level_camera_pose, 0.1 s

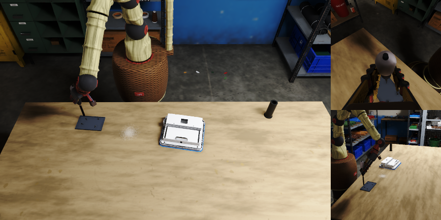R -455 951 928, -45 78 43, 66 -3 75, 29. Base. Camera 1893, 0 75 66, 100 0 0
R386738482455578543566497575029 B500500500

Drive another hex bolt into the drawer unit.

R386740482454577543567498575000
